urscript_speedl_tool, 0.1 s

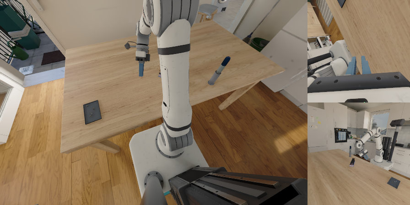R -75 455 466, -9 78 -62, 8 62 78, 14. Base. Camera 1379, 0 86 51, 100 0 0

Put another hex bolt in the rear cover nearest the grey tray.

speedl(in_tool([0.179, -0.037, 0.094, 0.19, -0.20, -1.05]), a=5)
rq_move(222)
set_base([0.000, 0.000, 0.00])
